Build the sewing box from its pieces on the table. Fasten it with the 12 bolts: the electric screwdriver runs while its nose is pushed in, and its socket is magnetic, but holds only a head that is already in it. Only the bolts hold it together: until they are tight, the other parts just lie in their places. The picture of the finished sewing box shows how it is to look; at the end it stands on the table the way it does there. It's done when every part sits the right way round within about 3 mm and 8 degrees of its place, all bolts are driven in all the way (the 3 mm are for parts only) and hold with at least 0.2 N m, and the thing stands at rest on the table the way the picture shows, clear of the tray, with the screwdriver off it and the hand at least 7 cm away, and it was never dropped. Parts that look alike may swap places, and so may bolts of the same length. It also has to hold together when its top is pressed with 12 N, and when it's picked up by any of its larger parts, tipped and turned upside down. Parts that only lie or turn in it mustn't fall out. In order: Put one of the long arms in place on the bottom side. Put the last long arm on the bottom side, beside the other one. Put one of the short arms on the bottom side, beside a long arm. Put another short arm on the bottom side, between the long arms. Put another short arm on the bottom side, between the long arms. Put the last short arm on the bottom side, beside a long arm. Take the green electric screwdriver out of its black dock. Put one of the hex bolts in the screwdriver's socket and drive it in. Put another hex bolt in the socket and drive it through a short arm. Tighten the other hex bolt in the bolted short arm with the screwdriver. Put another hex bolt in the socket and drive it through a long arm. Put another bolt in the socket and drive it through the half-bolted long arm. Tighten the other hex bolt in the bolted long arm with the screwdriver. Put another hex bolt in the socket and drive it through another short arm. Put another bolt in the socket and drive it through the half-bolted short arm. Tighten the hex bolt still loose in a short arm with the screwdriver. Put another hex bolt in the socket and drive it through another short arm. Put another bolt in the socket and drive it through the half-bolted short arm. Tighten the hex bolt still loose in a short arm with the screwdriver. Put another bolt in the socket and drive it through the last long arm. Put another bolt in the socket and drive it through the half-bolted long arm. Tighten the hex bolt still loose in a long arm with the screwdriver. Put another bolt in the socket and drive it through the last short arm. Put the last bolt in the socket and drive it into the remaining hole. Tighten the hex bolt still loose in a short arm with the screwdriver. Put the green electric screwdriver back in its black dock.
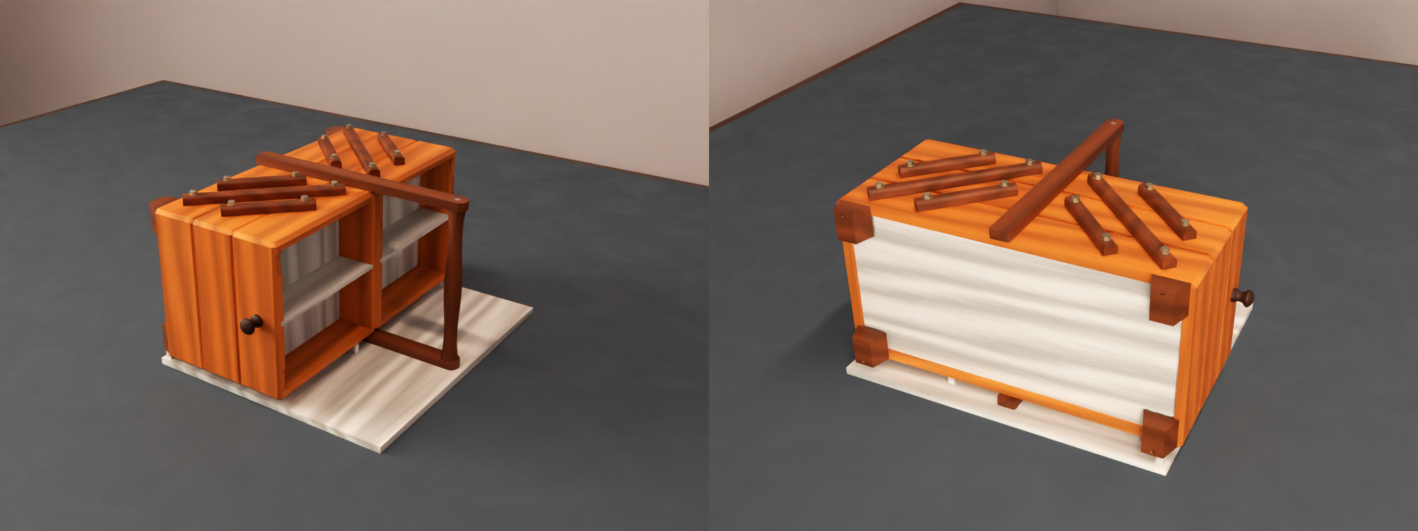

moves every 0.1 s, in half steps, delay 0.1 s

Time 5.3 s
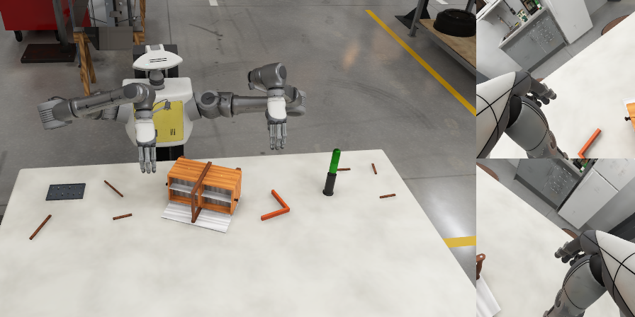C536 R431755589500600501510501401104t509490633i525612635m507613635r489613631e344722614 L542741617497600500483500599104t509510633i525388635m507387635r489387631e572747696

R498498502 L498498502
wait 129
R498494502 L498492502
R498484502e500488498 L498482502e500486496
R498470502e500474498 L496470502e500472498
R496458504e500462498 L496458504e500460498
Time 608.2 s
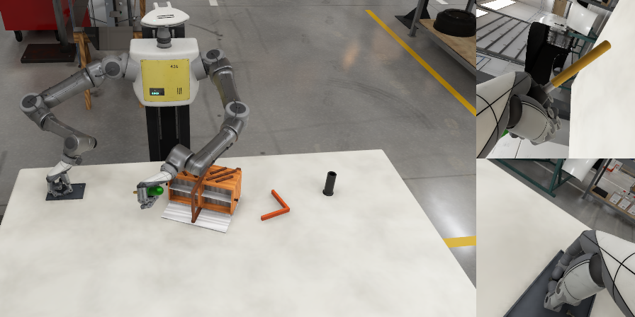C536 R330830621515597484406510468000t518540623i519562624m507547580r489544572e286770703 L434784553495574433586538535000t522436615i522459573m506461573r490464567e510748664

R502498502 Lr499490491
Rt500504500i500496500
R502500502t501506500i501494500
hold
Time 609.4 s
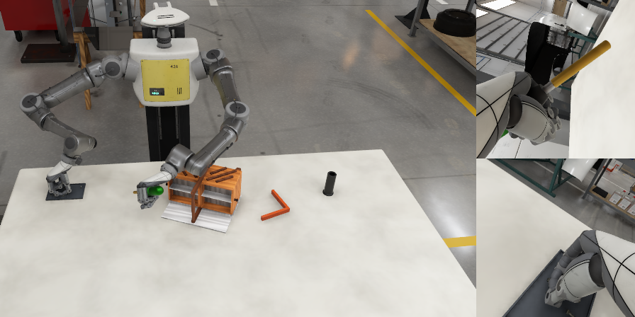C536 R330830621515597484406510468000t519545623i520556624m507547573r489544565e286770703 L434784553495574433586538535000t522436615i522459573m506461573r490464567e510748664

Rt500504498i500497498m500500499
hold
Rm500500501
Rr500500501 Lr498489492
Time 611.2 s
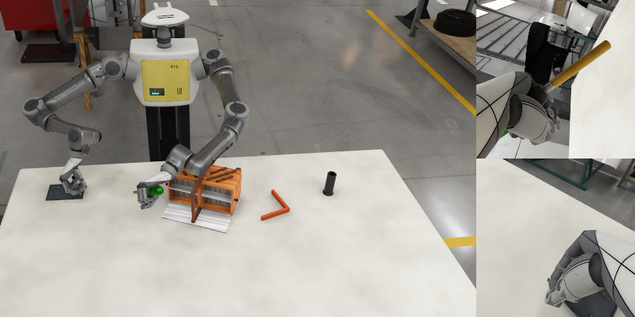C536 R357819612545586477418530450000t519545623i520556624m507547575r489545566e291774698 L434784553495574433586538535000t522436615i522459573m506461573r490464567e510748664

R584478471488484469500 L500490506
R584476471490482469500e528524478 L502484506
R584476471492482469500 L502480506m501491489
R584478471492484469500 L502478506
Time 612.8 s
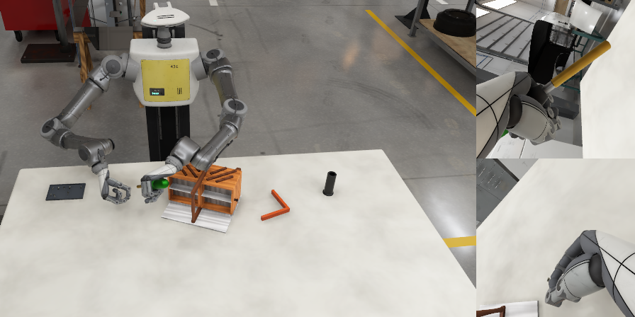C536 R410806594591540492468559426000t519545623i519557624m507547575r489545566e312789684 L440770545496573432585538536000t522436615i521459573m506461573r490464567e506744663

Rt500503498
Rt500503498 Li501492488
Rt500503498
Rt500503499
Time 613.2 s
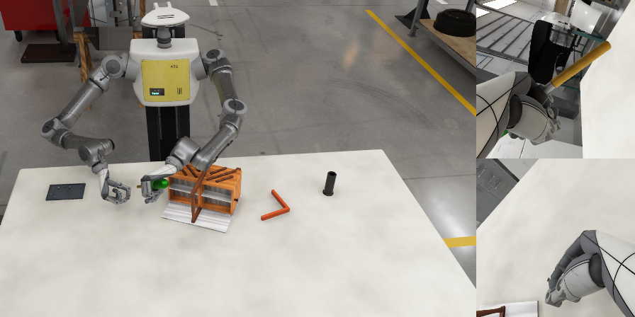C536 R409806594591540492468559426000t519545622i520556624m507547575r489545566e312789684 L440770545496573432585538535000t522436615i522459573m505461573r489464567e506744663

Rt500503499 Lm500491489r500490492
Rt500503499
Rt500503499
Rt500503498
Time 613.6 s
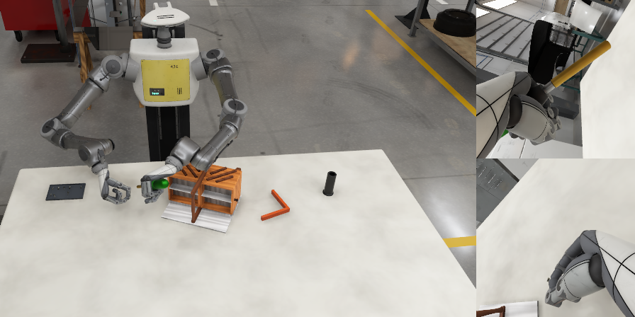C536 R409806594591540492468559426000t519545623i520556624m507547575r489545566e312789684 L440770545496573432585538535000t522436615i522459573m506461573r490464567e506744663

Rt500503498
Rt500503498
Rt500503499 Lm501491489
Rt500503499
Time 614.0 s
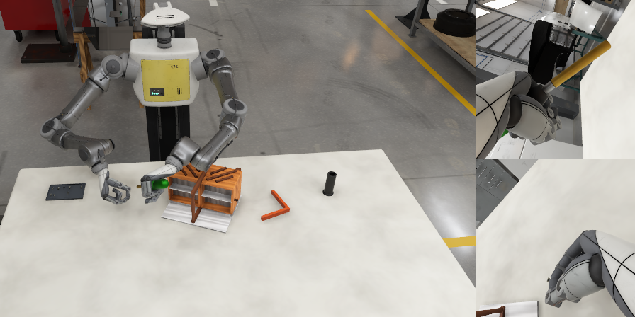C536 R409806594591540492468559426000t519545622i520556624m507547575r489545566e312789684 L440770545496573432585538535000t522436615i522459573m506461573r490464567e506744663

Rt500503499
Rt499503499
Rt499503499
Rt499503499
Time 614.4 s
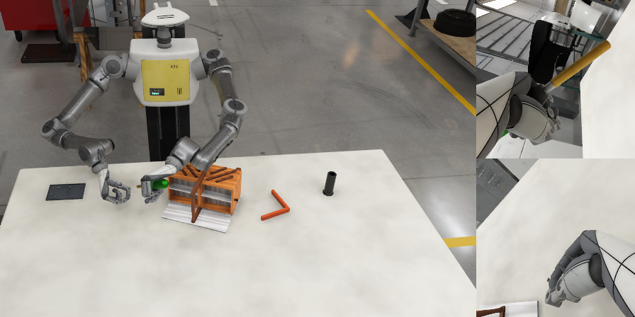C536 R409806594591540492468559426000t519545623i520556624m507547575r489545566e312789684 L440770545496573432585538536000t522436615i522459573m506461573r490464567e506744663

R502496502t499503498 L500496506m500491489
R504492500t499503498 L499500508r499490491
R506486496t499503498 L497508512
R511478491t499503499 L495520518
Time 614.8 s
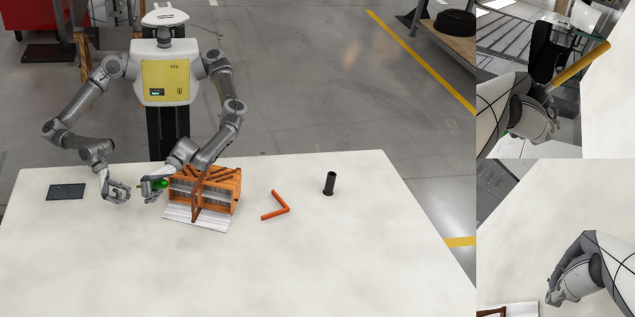C536 R410805593591540492468559426000t519545622i520556624m507547575r489545566e312789683 L439771546495573432585538536000t522436615i522459573m506461573r490464567e507744663

R513470487t499503499 L490528523m499491490
R515466485t499503499 L488532525
R515466485t499503499 L486532527
R515466487t499503499 L484530527502502500500
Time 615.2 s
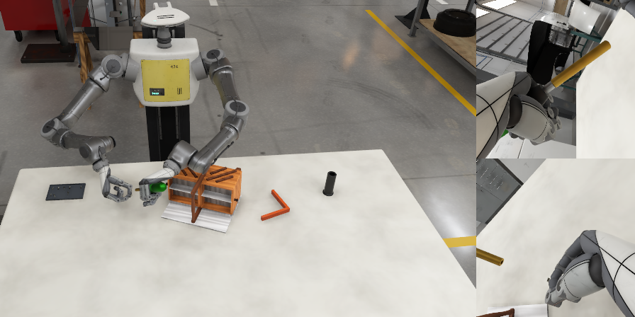C536 R413798589591540492468559426000t519545623i520556624m507547575r489545566e315786678 L436779550496573432585538536000t522436615i522459573m506460573r490464567e509746664

R513470489t499503499 L486528525m500491489
R511478493t499503498 L493520520
R508486497t499503498 L495508514
Rt499503498 L499500508
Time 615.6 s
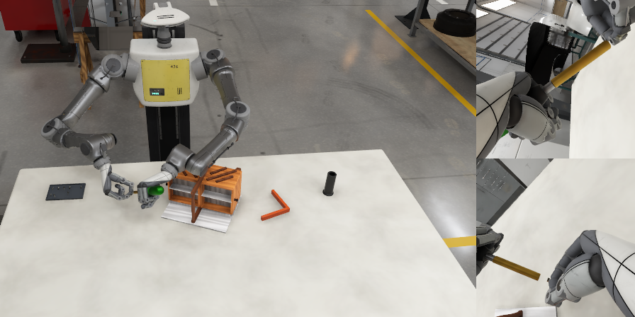C536 R415794587591540492468559426000t519545622i520556624m507547575r489545566e317783674 L434784553495574432586538535000t522436615i522459573m506460573r490464567e510747664

Rt499503499
Rt499503499
Rt499503499
Rt499503499
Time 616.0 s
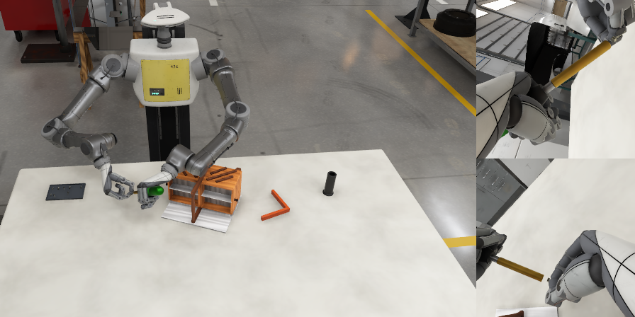C536 R415794587591540492468559426000t519545623i520556624m507547575r489545566e317783674 L434785553495574433586538535000t522436615i522459573m506460573r490464567e510748664

Rt499503499
Rt499503499 Lr498489492
Rt499503498
Rt499503498
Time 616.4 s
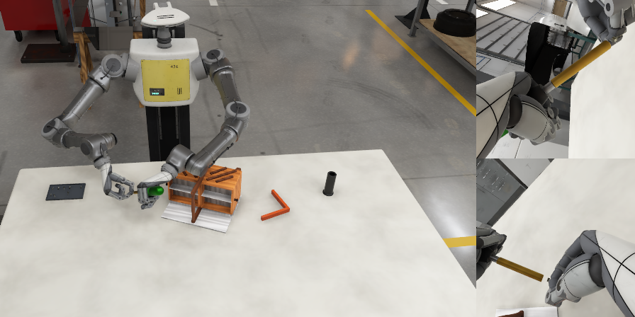C536 R415794587591540492468559426000t519545623i520556624m507547575r489545566e317783674 L434785553495574433586538535000t522436615i522459573m506460573r489464567e510748664

Rt499503498
Rt499503499
Rt499503499
Rt499503499 Lr499490491
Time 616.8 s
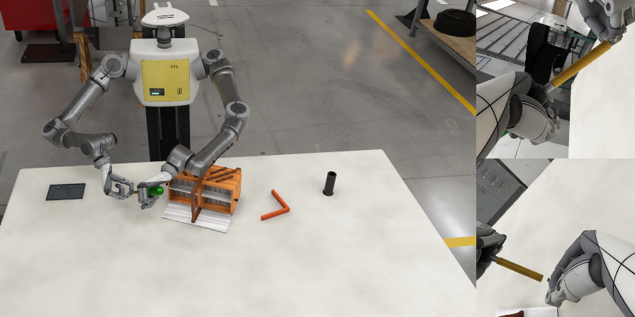C536 R415794587591540492468559426000t519545623i520556624m507547575r489545566e317783674 L434785553495574433586538535000t522436615i522459573m506460573r489464567e510748664

Rt499503499 Lm501491489
Rt499503499
Rt499503499
Rt499503498 Lr500489492
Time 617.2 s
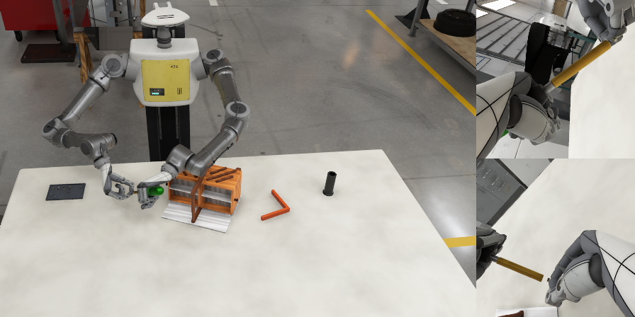C536 R415794587591540492468559426000t519545623i520556624m507547575r489545566e317783674 L434785553495574433586538535000t522436615i522459573m506460573r490464567e510748664

Rt499503498
Rt499503498
R502496502498500502500t499503499
R504494504493508508500t499503499 Lm500491488r499490491
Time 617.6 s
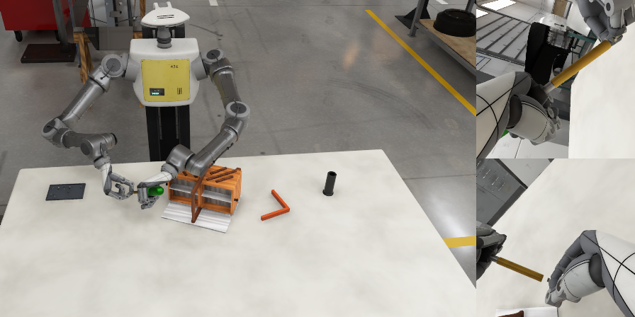C536 R415794587591541492467558425000t519545622i520556624m507547575r489545566e317783674 L434785553495574433586538535000t522436615i522459573m506460573r490464567e510748664

R508494507489514513500t499503499
R507494509487516517500t499503499
R506494506485518517500t499503499 Lm499491489
R506494506485518515500t499503499
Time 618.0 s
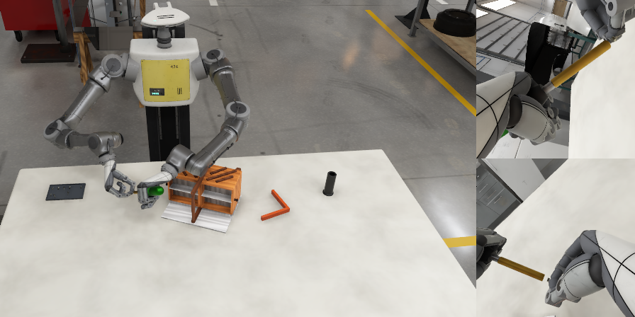C536 R415794586583550475451545425000t519545623i520556624m507547575r489545566e320786674 L434785553495574433586538535000t522436615i522459573m506461573r490464567e510748664

R506496504487516513500t499503498
R506496504493510508500t499503498
Rt499503498
Rt499503499 L500494506
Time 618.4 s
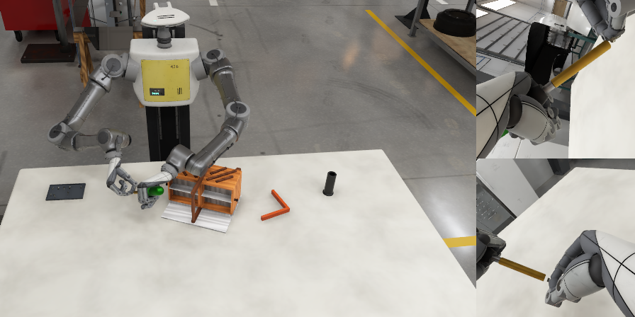C536 R415793586579553468444539427000t519545622i520556624m507547575r489545566e323788673 L434785553495574433586538535000t522436615i522459573m506461573r490464567e510748664

R500498502t499503499
R500498502t499503499 Lr498490492
Rt499503499
Rt499503499
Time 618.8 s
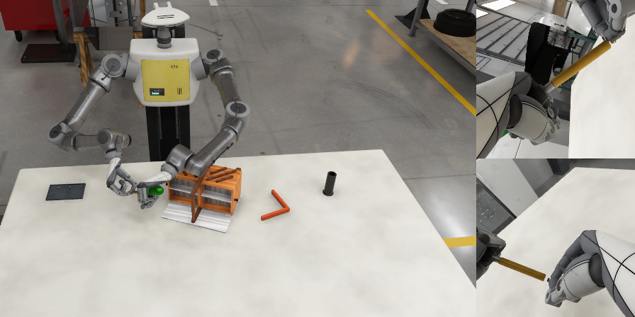C536 R415793586579553468444539427000t519545623i520556624m507547575r489545566e323788673 L434784553495574433586538535000t522436615i522459573m506461573r489464567e510747664

Rt499503499 Lm500491489
Rt499503498
Rt499503498 Lr499490491
Rt499503498
